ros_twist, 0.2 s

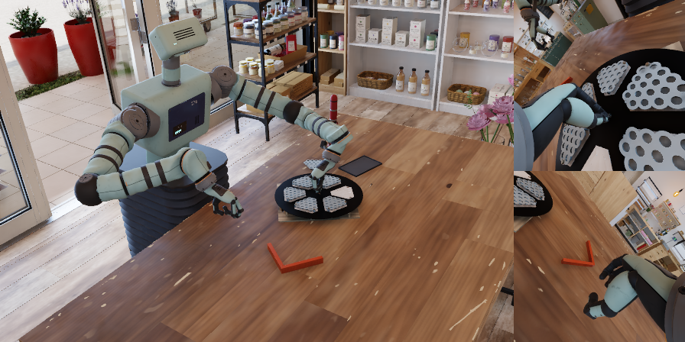R 504 -260 147, 0 0 -100, 98 18 0, 18, tips 14 18 91, 14 60 92, 5 36 62. L 562 156 41, -1 1 -100, 21 98 1, 0, tips 12 -37 104, 14 -42 105, 6 -36 60. Base. Camera 1389 -1215 1007, -55 68 -48, 80 59 -7

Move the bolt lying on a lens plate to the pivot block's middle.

right_twist: {linear: {x: 0.000, y: 0.000, z: 0.000}, angular: {x: 0.00, y: 0.00, z: 0.00}}
right_gripper: {position: 0.018}
right_thumb: {thumb_x: 0.000, thumb_y: 0.000, thumb_z: 0.000}
right_index: {index_x: 0.000, index_y: 0.000, index_z: 0.000}
right_middle: {middle_x: 0.000, middle_y: 0.000, middle_z: 0.000}
left_twist: {linear: {x: -0.005, y: -0.001, z: 0.012}, angular: {x: 0.00, y: 0.00, z: 0.00}}
left_gripper: {position: 0.000}
left_thumb: {thumb_x: 0.000, thumb_y: 0.000, thumb_z: 0.000}
left_index: {index_x: 0.000, index_y: 0.000, index_z: 0.000}
left_middle: {middle_x: 0.000, middle_y: 0.000, middle_z: 0.000}
cmd_vel: {linear: {x: 0.000, y: 0.000}, angular: {z: 0.00}}
